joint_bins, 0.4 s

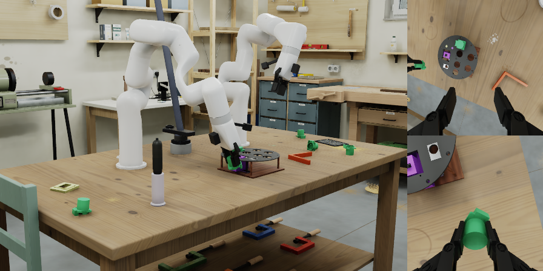R joints 35 15 -32 125 40 47 -99, 539 -237 103, 3 34 -94, 96 -26 -6, 35. L joints 75 -21 -52 117 1 76 -141, 436 163 317, -12 -28 -95, -27 93 -24, 65. Camera 1681 -1496 498, -70 69 -18, 70 72 0

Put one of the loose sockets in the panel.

100 126 142 124 194 188 93 0 138 135 103 132 180 110 134 189
